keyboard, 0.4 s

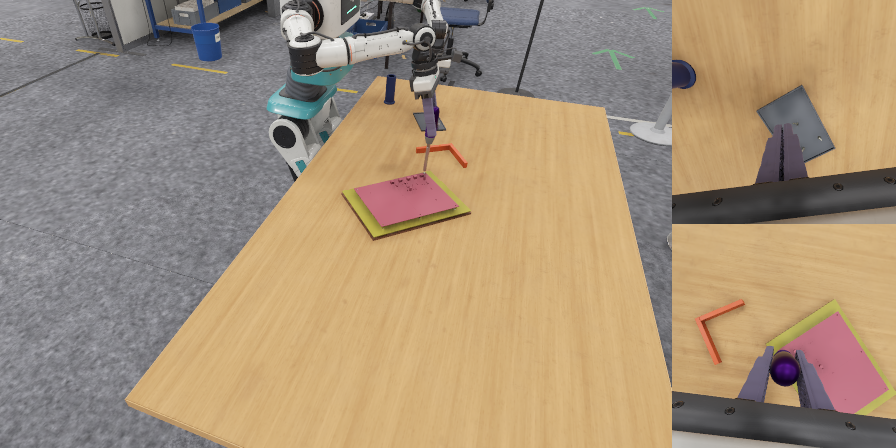R 285 599 1144, 24 97 -8, -34 1 -94, 32. L 351 713 1584, -3 100 -9, 96 0 -29, 2. Base. Camera 783, 0 64 76, 100 0 0

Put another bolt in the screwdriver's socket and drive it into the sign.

R> d9 r46 w21 x32 L> d16 r16 s27 k15 e3 j6
